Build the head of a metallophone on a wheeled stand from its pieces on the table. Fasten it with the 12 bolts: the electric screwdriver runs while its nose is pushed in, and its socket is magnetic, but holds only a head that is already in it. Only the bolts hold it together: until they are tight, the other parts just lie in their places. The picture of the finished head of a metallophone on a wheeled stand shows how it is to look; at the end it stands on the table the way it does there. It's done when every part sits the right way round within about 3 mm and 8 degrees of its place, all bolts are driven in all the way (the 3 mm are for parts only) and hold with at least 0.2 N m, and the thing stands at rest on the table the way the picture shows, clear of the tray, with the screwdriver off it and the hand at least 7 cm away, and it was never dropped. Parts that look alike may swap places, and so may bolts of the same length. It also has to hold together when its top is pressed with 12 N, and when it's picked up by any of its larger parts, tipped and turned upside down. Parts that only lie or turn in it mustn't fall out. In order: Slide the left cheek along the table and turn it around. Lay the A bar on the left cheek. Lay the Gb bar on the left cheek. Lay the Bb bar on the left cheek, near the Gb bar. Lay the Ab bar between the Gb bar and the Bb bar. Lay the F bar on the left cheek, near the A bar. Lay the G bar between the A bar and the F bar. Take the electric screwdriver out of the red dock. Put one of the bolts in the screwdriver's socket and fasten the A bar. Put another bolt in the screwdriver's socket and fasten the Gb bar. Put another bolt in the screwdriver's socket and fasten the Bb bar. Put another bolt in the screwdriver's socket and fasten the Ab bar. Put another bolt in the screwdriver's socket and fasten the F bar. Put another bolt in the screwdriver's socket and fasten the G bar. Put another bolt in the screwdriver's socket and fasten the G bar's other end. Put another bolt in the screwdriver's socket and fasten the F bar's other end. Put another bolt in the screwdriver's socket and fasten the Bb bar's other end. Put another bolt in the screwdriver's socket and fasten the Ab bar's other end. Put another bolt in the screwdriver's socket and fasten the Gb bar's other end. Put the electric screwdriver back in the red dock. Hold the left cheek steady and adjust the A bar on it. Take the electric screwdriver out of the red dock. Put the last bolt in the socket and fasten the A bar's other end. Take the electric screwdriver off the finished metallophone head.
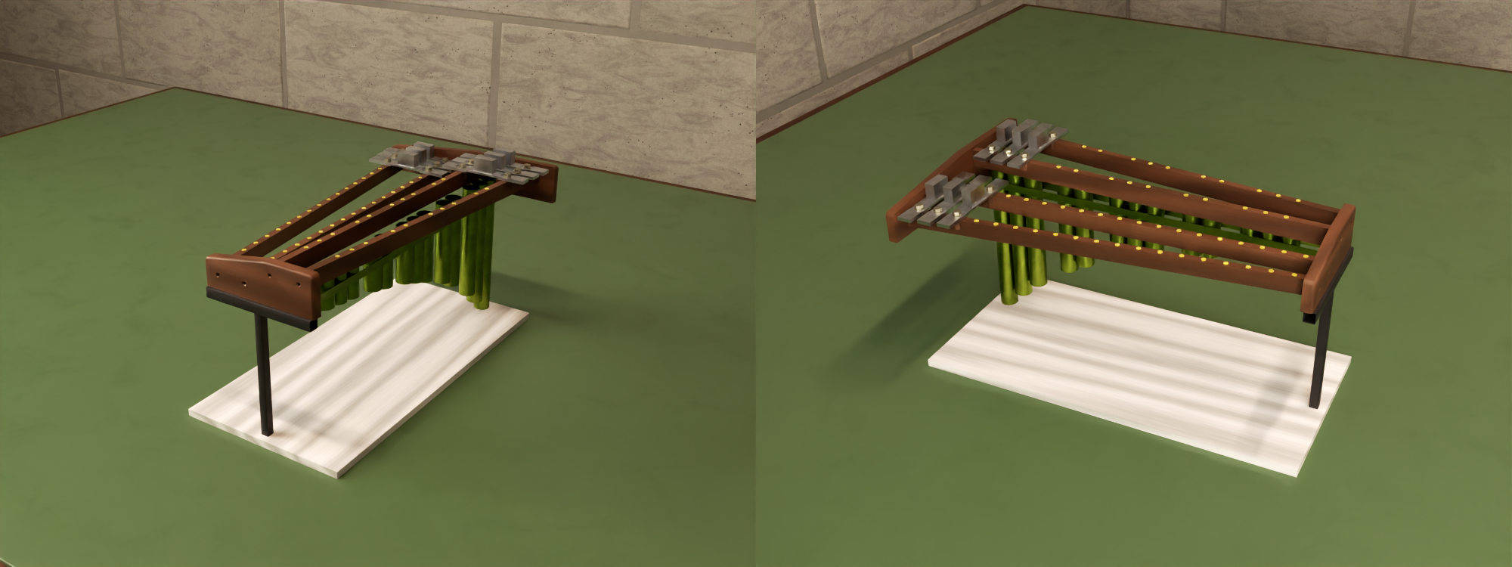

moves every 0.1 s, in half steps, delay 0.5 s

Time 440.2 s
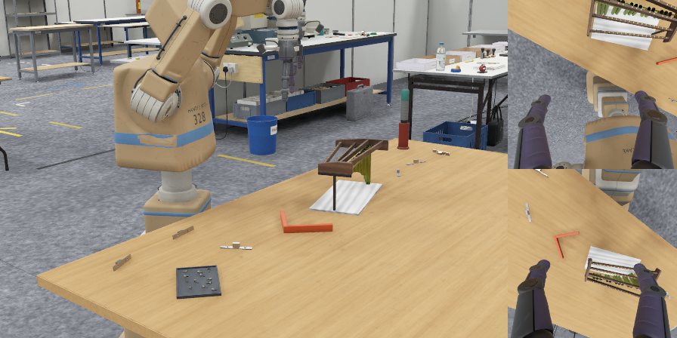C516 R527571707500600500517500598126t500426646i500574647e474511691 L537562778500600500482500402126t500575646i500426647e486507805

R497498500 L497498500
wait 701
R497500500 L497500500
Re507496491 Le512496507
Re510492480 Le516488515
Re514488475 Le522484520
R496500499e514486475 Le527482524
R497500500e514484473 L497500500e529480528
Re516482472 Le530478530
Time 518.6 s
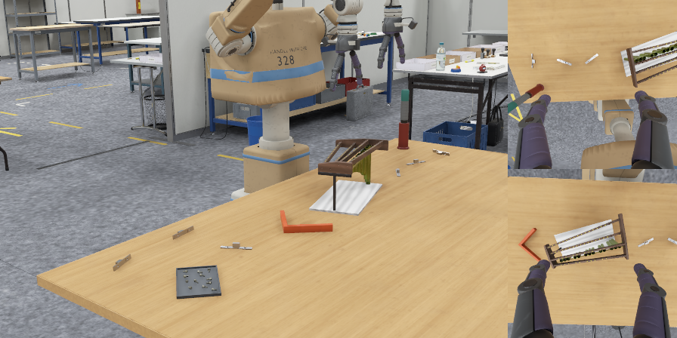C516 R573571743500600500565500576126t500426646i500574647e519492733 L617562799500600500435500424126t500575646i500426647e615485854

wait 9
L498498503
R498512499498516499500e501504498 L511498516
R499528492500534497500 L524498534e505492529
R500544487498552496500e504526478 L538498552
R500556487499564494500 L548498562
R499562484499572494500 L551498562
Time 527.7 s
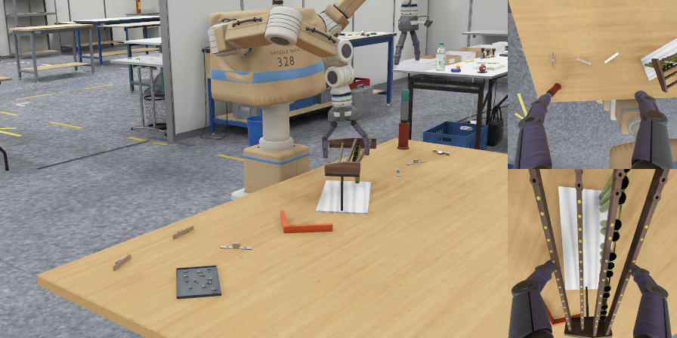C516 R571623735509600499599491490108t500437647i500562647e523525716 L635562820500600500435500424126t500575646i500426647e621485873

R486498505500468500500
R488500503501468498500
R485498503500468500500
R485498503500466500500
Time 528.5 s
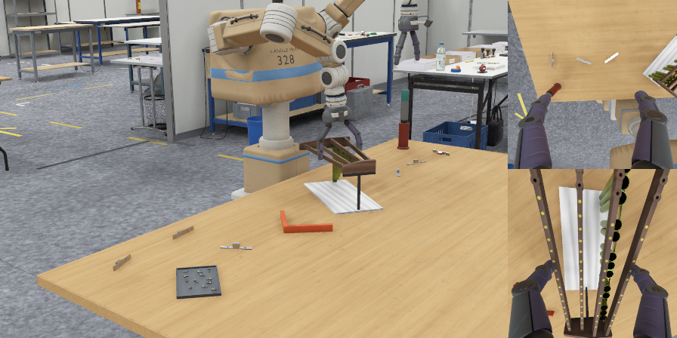C516 R567623736509600503595491530108t500437647i500562647e519523714 L635562820500600500435500424126t500575646i500426647e621485873

R486498505500468500500
R486498505500468500500
R486496502500468500500
R488496503500468500500
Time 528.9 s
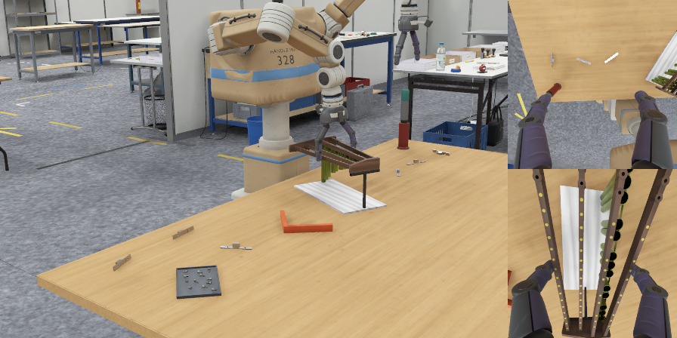C516 R564623737508600505585491553108t500437647i500561647e518523713 L635562819500600500435500424126t500575646i500426647e621485873

R489496504500470500500
R488498506500468500500
R486498505500468500500
R485498503500470500500
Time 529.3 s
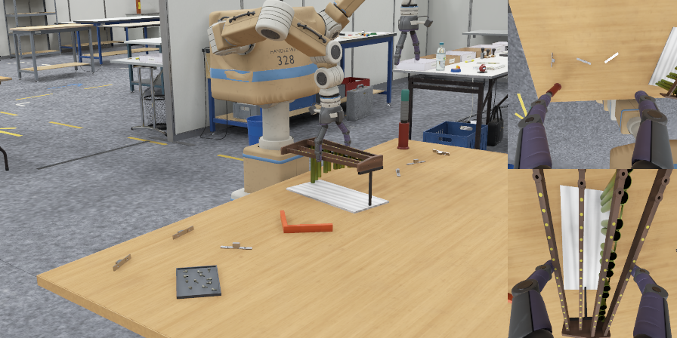C516 R562623737507600507573491568108t500437647i500561647e517521713 L635562820500600500435500424126t500575646i500426647e621485873

R486498502500470500500
R488498503500468500500e494508495
R488498503500468500500
R486498505500468500500
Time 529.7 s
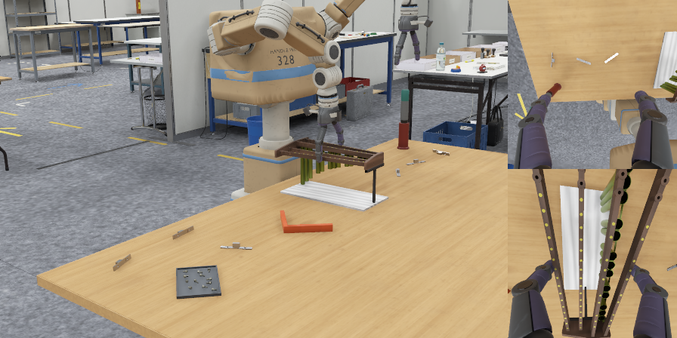C516 R560623738505600508556491582108t500437647i500561647e517520713 L635562819500600500435500424126t500575646i500426647e621485873

R488498503501468498500
R488498503501468498500
R486498505500468500500
R486498505500468500500
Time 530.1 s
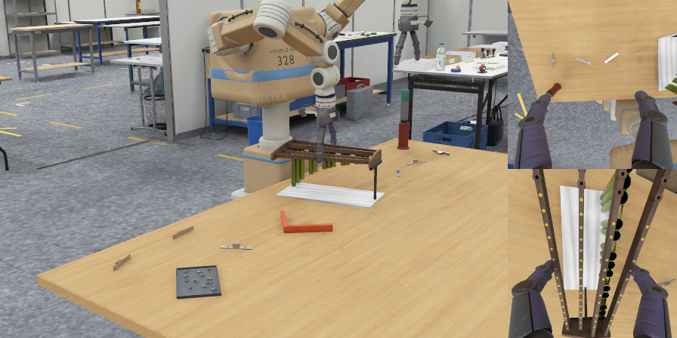C516 R557623739503600509537490592108t500437647i500562647e515521712 L635562819500600500435500424126t500575646i500426647e621485873

R486498502500468500500
R486498502500468500500e498504496
R486498505501468498500
R486498505501468498500
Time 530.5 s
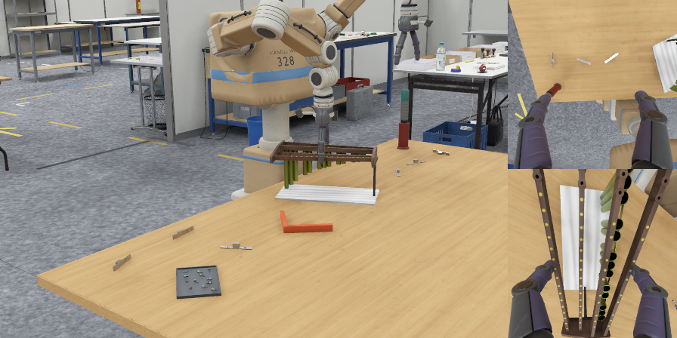C516 R555623739501600510516490598108t500437647i500561647e515520712 L635562819500600500435500424126t500575646i500426647e621485873

R486496505500466500500
R489498504500468500500
R489498504500468500500
R488498506500468500500
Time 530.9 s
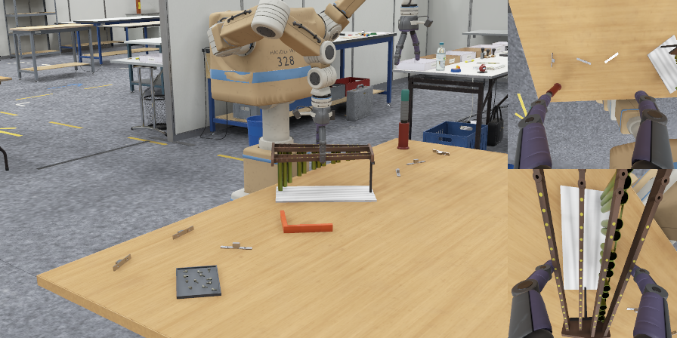C516 R552623740499600510492490599108t500437647i500561647e514520712 L635562819500600500435500424126t500575646i500426647e621485873

R486498505500468500500
R486498505502468501500
R488498503502468501500
R488498503500466500500e496512495
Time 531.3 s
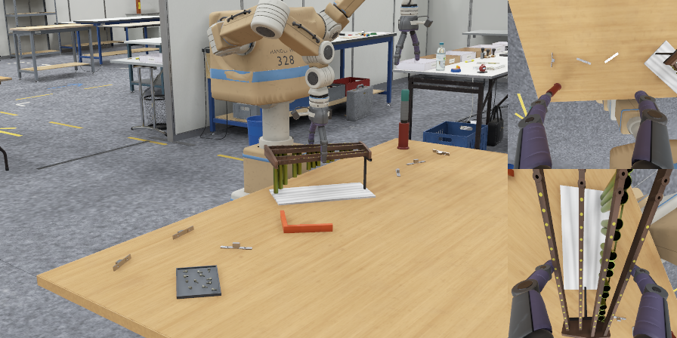C516 R550623740497600509473491596108t500437647i500561647e515519712 L635562820500600500435500424126t500575646i500426647e621485873

R488498503501468498500
R486498505500468500500
R489498504500470500500
R489498504502472501500
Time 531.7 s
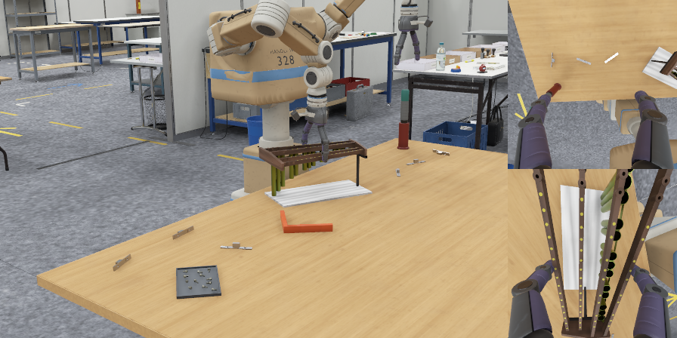C516 R548623741495600508453490588108t500437647i500561647e515518713 L635562819500600500435500424126t500575646i500426647e621485873

R489498504502476501500
R490498503500482500500
R493498502500488500500
hold
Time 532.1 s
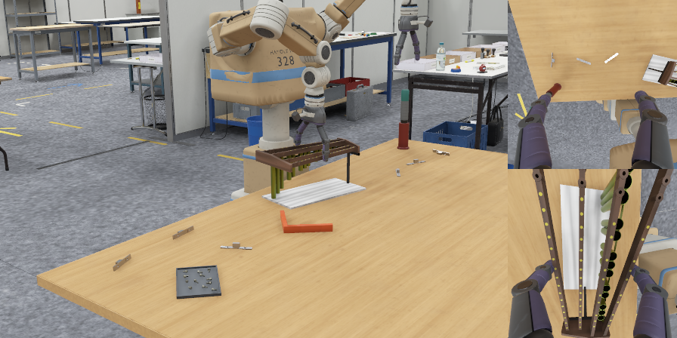C516 R545623741494600507435491575108t500437647i500561647e514520712 L635562819500600500435500424126t500575646i500426647e621485873

hold
hold
hold
hold
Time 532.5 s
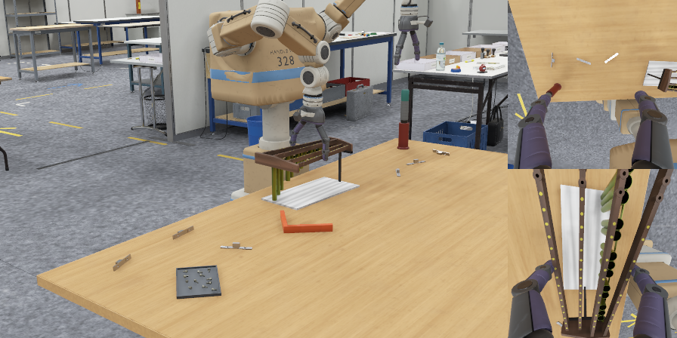C516 R544623742493600506425491565108t500437647i500561647e514519712 L635562819500600500435500424126t500575646i500426647e621485873

hold
Rt500517502i500474501
Rt500504501i500494501
Rt500498500i500501500
Rt500496500i500503500
Rt500493500i500506501
Rt500493500i500511500
Rt500494500
Ri500504499
hold
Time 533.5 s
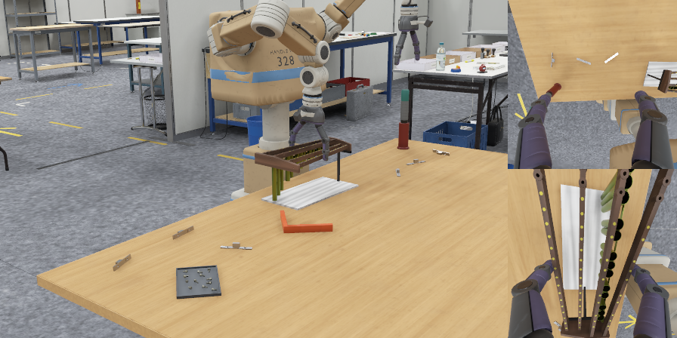C516 R544623742493600506424490564115t500433646i500564647e514519712 L635562820500600500435500424126t500575646i500426647e621485873

hold
R499488502
R499462502
R499440502
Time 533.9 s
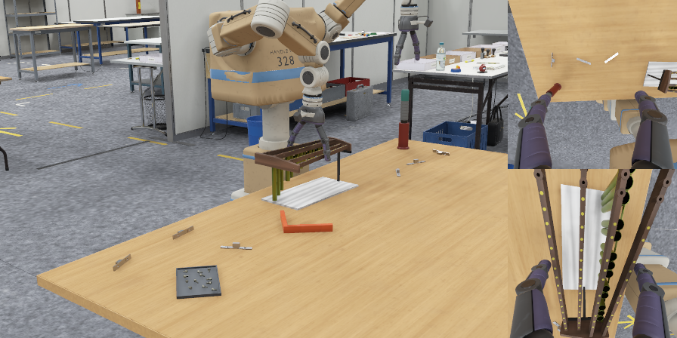C516 R544623742492600506424490564126t500426646i500573647e514519712 L635562819500600500435500424126t500575646i500426647e621485873

R497434500
R497444500
R496468502
R499490502
hold
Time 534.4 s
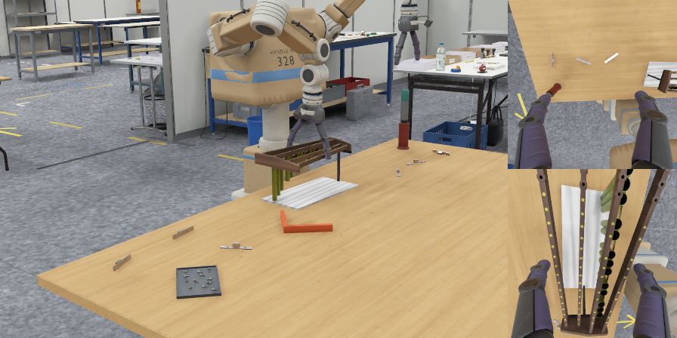C516 R544618742493600506424490564126t500426646i500573647e512515713 L635562819500600500435500424126t500575646i500426647e621485873

R499498502
hold
hold
hold
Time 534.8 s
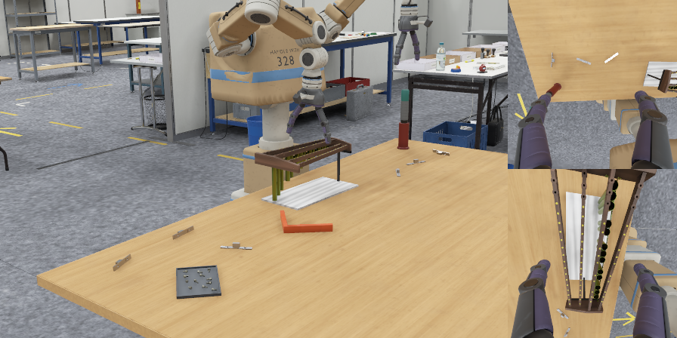C516 R543609742493600506424490564126t500426646i500574647e510510713 L635562820500600500435500424126t500575646i500426647e621485873

hold
hold
hold
hold
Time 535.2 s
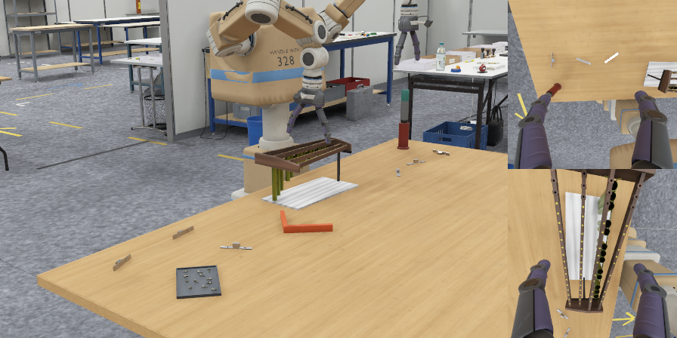C516 R544609742492600506424490564126t500426646i500574647e510510713 L635562819500600500435500424126t500575646i500426647e621485873

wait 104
R499486502 L504510508500494500500t500488500i500512500
R500468500 L517532518500484500500
R499466502 L528554529500472500500t500489500i500511500
R500480503 L537570537500466500500t500493499i500510499e537536518
L542580540498462499500t500494500i500511500
R499498502 L544584541498460499500t500494500i500511500
L541584542498460499500t500494500i500512500e543566523
L539580541501460498500t500493500i500512500
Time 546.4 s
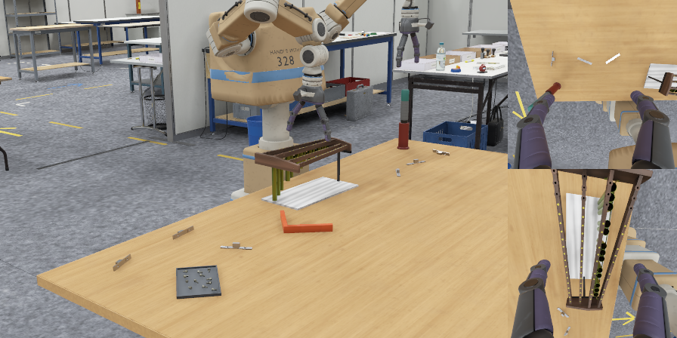C516 R544606741493600506424491564126t500426646i500574647e508507714 L638567822500600500441500419110t500564646i500437647e625489875

L541578539501460498500t500493500i500512500
L545578540500460497500t500492500i500512500e531568519
L548582540500460497500t500492500i500511500
L548584542498460499500t500492500i500505500e525576520
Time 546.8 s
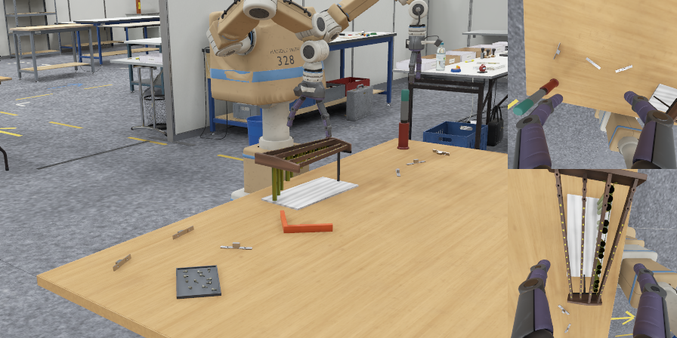C516 R544604742492600506424490564126t500426646i500574647e508507714 L647584830500600500465500406091t500556646i500449647e633500881

L542580540498460499500t500492500i500505500
L538578539500460497500t500489500e513568515
L537576537500462497500t500498500i500506499
L540578536500462497500t500491498i500517496e509564502
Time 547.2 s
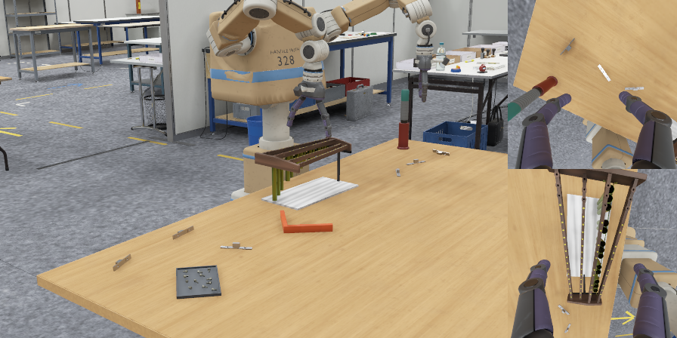C516 R544604742493600506424490564126t500426646i500574647e508507714 L657602838500600500494500400068t500547646i500463647e639513885

L541576535500462497500t500484496i500526492
L537576534500462497500i500521493
L528568526500470497500t500502501i500487503
L517556518498480499500t500509503
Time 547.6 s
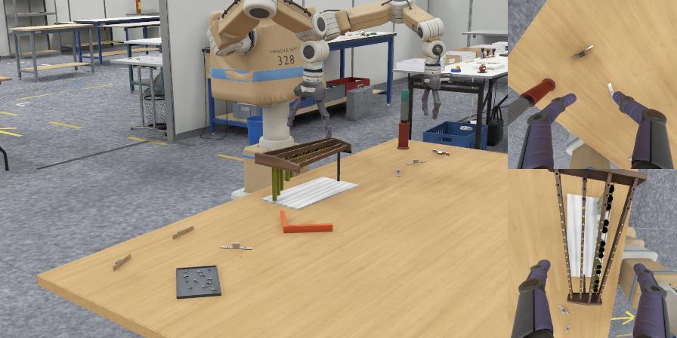C516 R544604742492600506424490564126t500426646i500574647e508507714 L666620846500600500524500403051t500536646i500468647e643527889

L507540511498488499500
L502516504
hold
Li500499500
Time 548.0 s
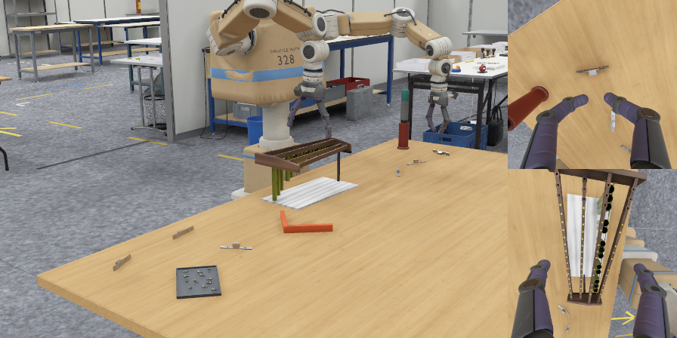C516 R544604742492600506424490564126t500426646i500574647e508507714 L676639854500600501551500414017t500522643i500489641e643538887

hold
hold
hold
hold
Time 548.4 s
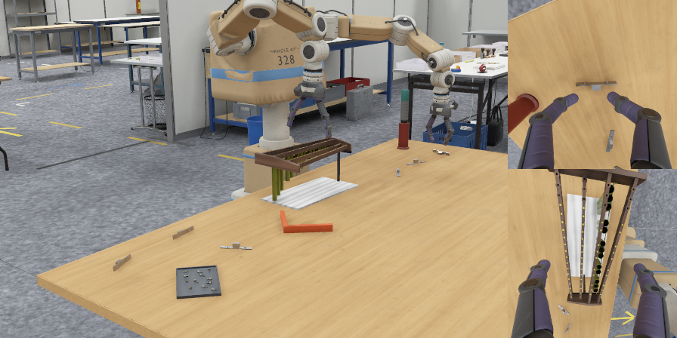C516 R544604742492600506424490564126t500426646i500574647e508507714 L677644856500600500555500417046t500532646i500469646e643542886

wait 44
L496498499
L495514496
L495532491
L496540489
L496532489
L495518494
hold
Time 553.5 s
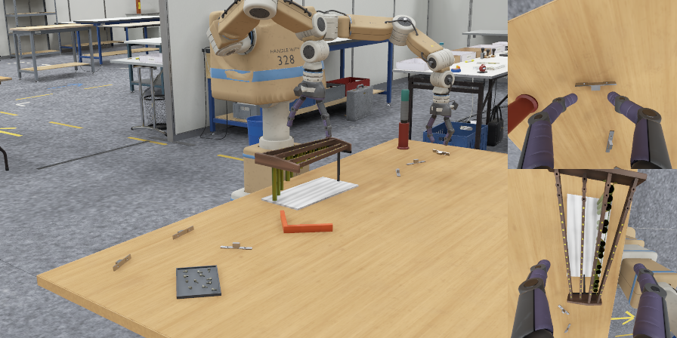C516 R544604742492600506424490564126t500426646i500574647e508507714 L677645855500600500555500417046t500532646i500469646e643543885

hold
hold
hold
hold
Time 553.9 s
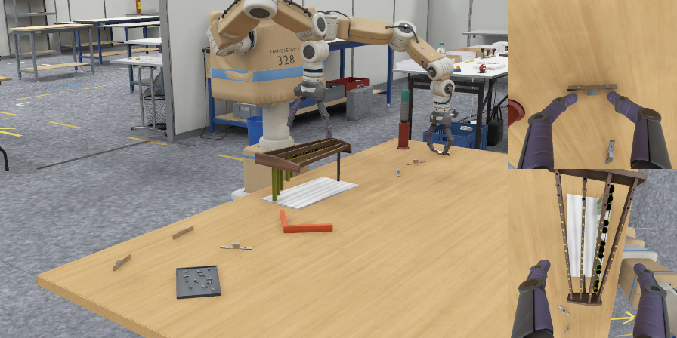C516 R544604742492600506424490564126t500426646i500574647e508507714 L677653853500600500555500417046t500532646i500469646e643548881

hold
L497500500
L497502500
L497502500
L497502500
L497502500
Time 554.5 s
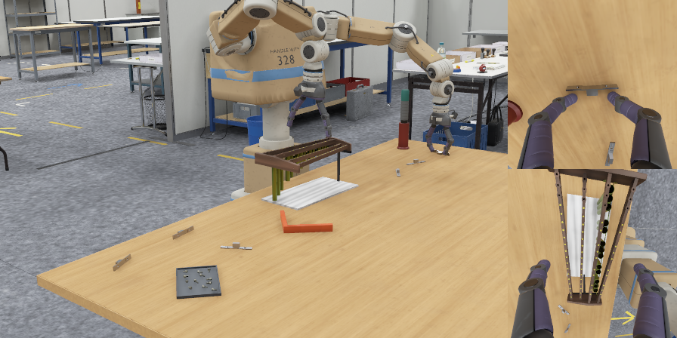C516 R544604742492600506424490564126t500426646i500574647e508507714 L676653853500600500555500417046t500532646i500469646e643548881

L497496500
hold
hold
hold
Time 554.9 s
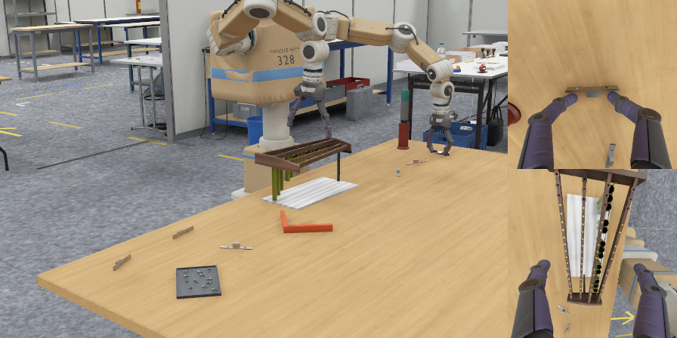C516 R544604742492600506424490564126t500426646i500574647e508507714 L677654853500600500555500417046t500532646i500469646e643549881

hold
hold
hold
hold
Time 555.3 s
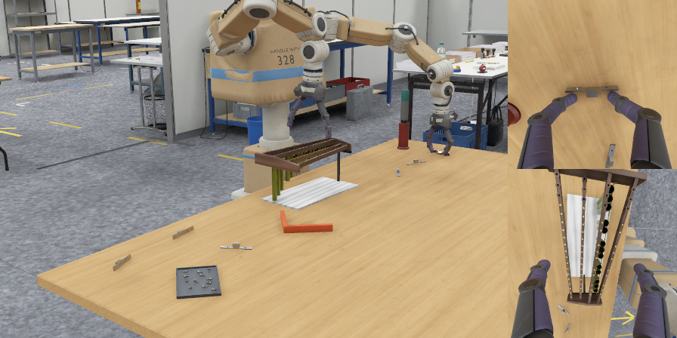C516 R544604742492600506424490564126t500426646i500574647e508507714 L677654853500600500555500417046t500532646i500469646e643549881

L499492502
L500484503i500501501
L500482503
L502492504
L505498504
L505496504i500500499
L505494504
L504494505
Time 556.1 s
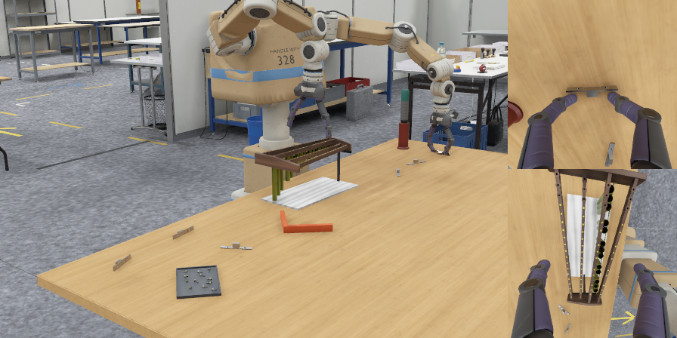C516 R544604742492600506424490564126t500426646i500574647e508507714 L677652854501600500555500417046t500532646i500469647e643548882

L504496505
L505498506
L504500505
L504500505
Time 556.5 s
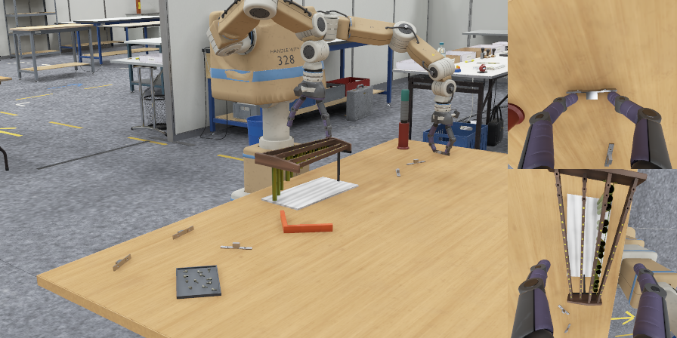C516 R544604742492600506424490564126t500426646i500574647e508507714 L679652854500600500555500417045t500532646i500470647e643548881

L503500502
L503502502
L502494504
L498476503
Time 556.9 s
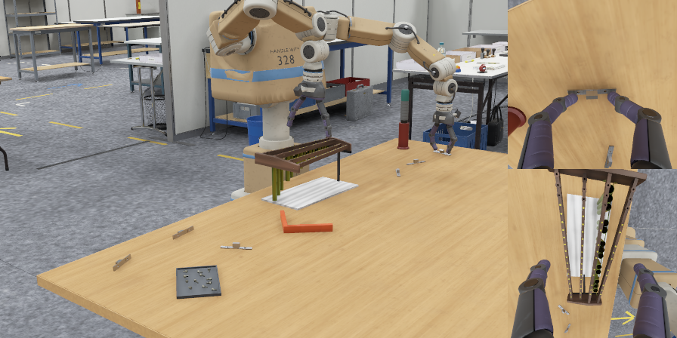C516 R544604742492600506424490564126t500426646i500574647e508507714 L681653856500600500555500417045t500532646i500470646e643549880

L496464499
L492462497
L491470495
hold
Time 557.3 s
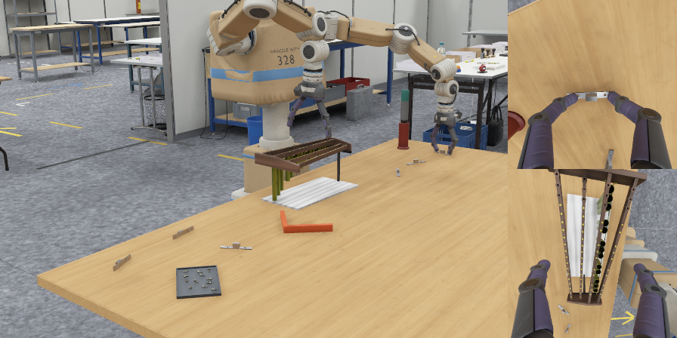C516 R544604742492600506424490564126t500426646i500574647e508507714 L682653856500600500555500417045t500532646i500470646e643550879

hold
hold
L496496502
hold
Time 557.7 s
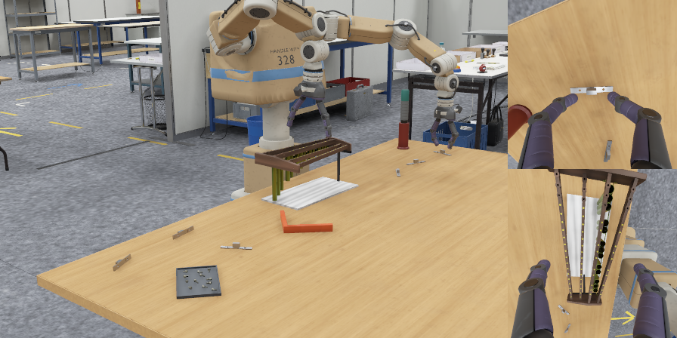C516 R544604742492600506424490564126t500426646i500574647e508507714 L681647856501600500555499417045t500532646i500470646e643545882

hold
hold
hold
hold
hold
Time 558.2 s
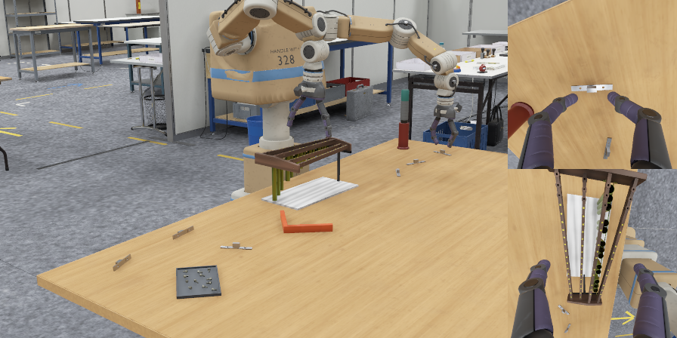C516 R544604742492600506424490564126t500426646i500574647e508507714 L681646856500600500555500417045t500532646i500470646e643545882

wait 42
L497508500
L498526503
L496532505
L496526502
L498514499
hold
L497498500
hold
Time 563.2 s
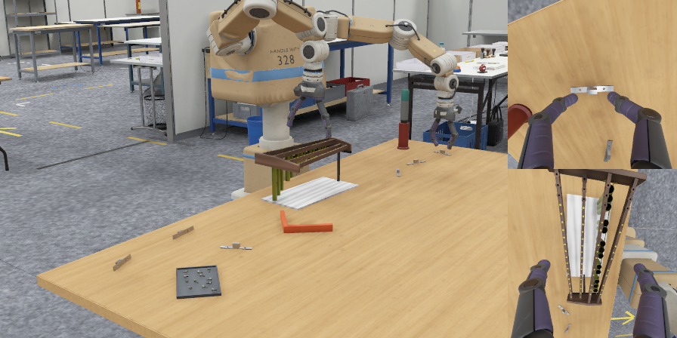C516 R544604742492600506424490564126t500426646i500574647e508507714 L681651856500600500555500417045t500532646i500470646e643548881

hold
Li500499501
hold
L496496502
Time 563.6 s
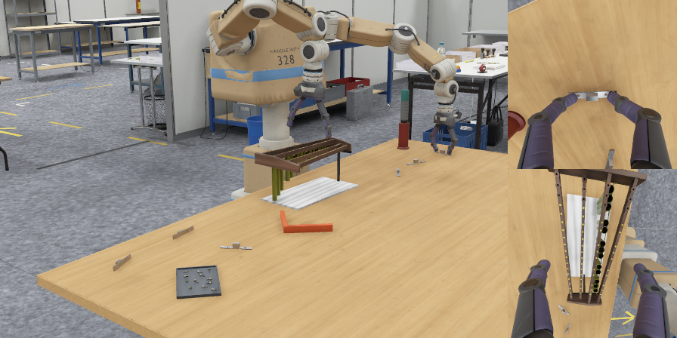C516 R544604742492600506424490564126t500426646i500574647e508507714 L681653856500600500555500417045t500531646i500469646e643550879

L496492502
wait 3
Lt500495500i500506500
hold
Lt500495500i500506500
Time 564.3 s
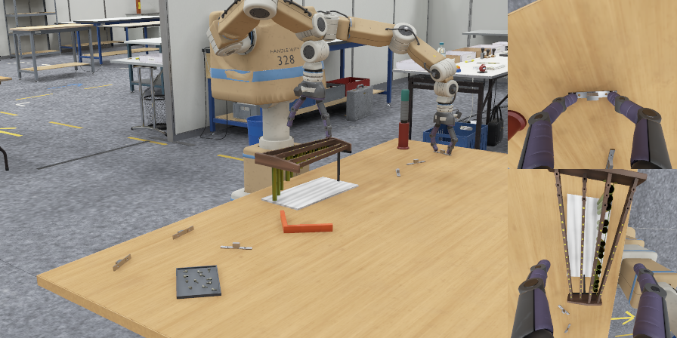C516 R544604742492600506424490564126t500426646i500574647e508507714 L681653856500600500555500417046t500532646i500469647e643549880

Lt500495500i500506500
Lt500495500i500506500
Lt500495500i500506500
Lt500495500i500506500
Lt500495500i500506500
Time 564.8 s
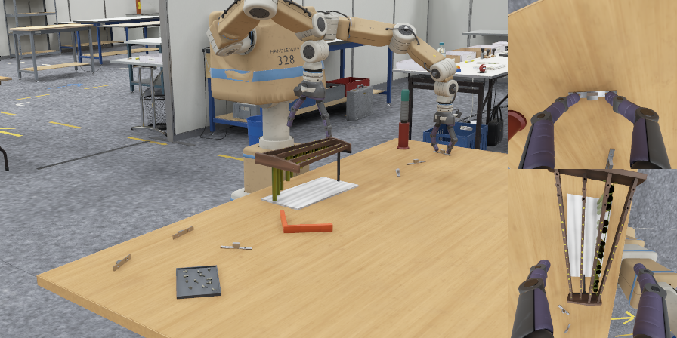C516 R544604742492600506424490564126t500426646i500574647e508507714 L681653856500600500555500417036t500527646i500474647e643549880

Lt500495500i500506500
Lt500495500i500506499
Lt500495500i500506499
Lt500498499i500504498
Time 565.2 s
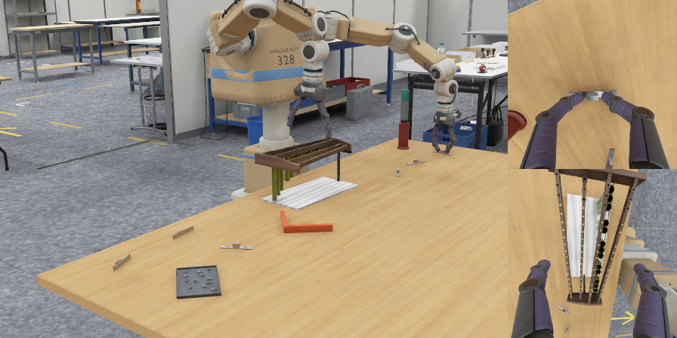C516 R544604742492600506424490564126t500426646i500574647e508507714 L681653856500600500555500417024t500521646i500480647e643549880

Lt500495497i500510496
Lt500491496i500515494
Lt500490496i500515494
hold
hold
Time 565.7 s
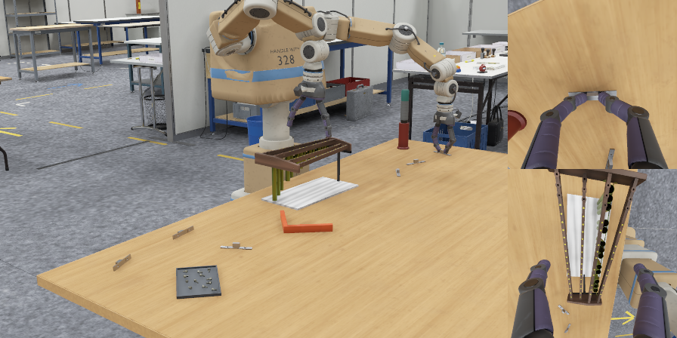C516 R544604742492600506424490564126t500426646i500574647e508507714 L681653856500600500555500417014t500516647i500485647e643549880

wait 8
L497488500
L497470500
L496458499
L496454502
L499462502
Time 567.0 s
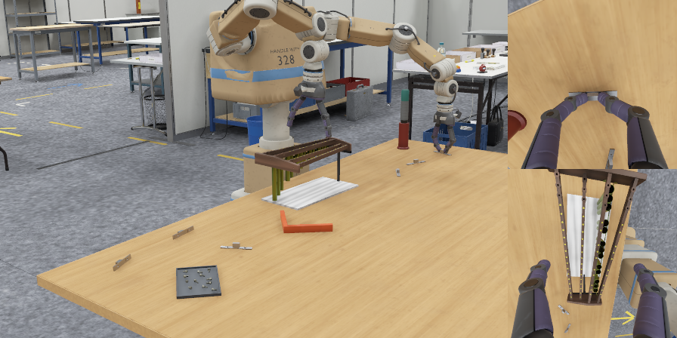C516 R544604742492600506424490564126t500426646i500574647e508507714 L681653856500600500555500417013t500516646i500486646e643549880

L497478500
hold
hold
hold
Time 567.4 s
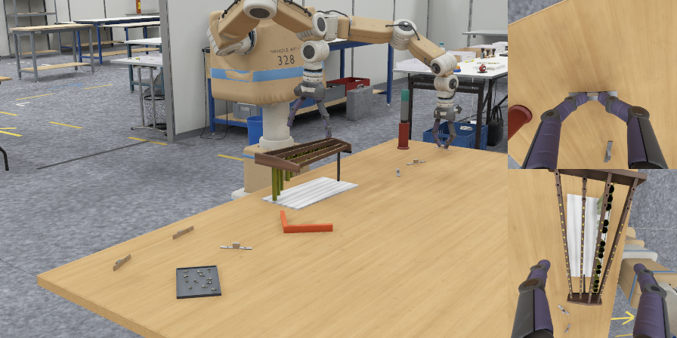C516 R544604742492600506424490564126t500426646i500574647e508507714 L681646856501600500555499417013t500516646i500486646e643545883

hold
hold
hold
hold
hold
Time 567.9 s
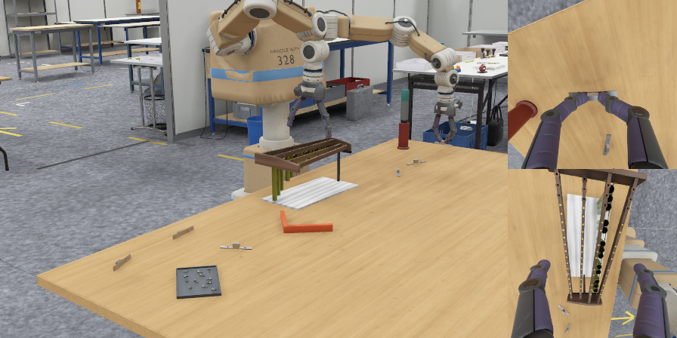C516 R544604742492600506424490564126t500426646i500574647e508507714 L681644856500600500555500417013t500516646i500486646e643543884

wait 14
L497490500i500513495
L497472500
L496454499
L497448498
L497456498
L497474500
hold
hold
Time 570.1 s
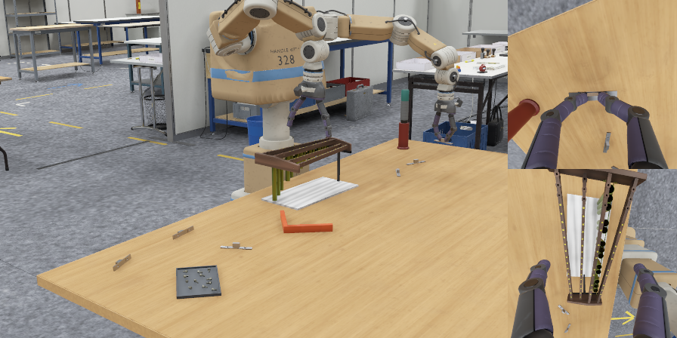C516 R544604742492600506424490564126t500426646i500574647e508507714 L681639856501600500555500417013t500516646i500486646e644540885

hold
L496496499
Lt500490496
B500498500
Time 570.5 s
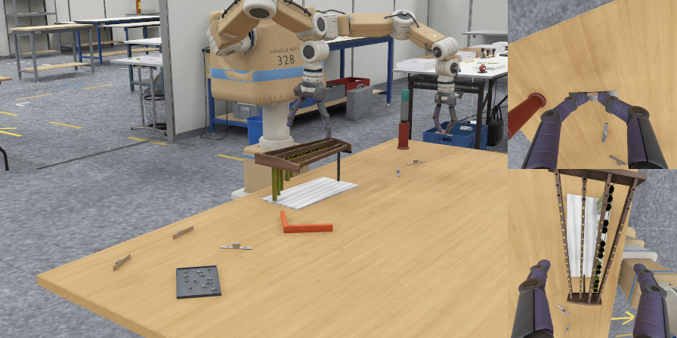C516 R544604742492600506424490564126t500426646i500574647e508507714 L681634856501600500555500417013t500516646i500486646e643537886

B499492500
B498484500
B498475501
B497467501
B496459501
B495451501
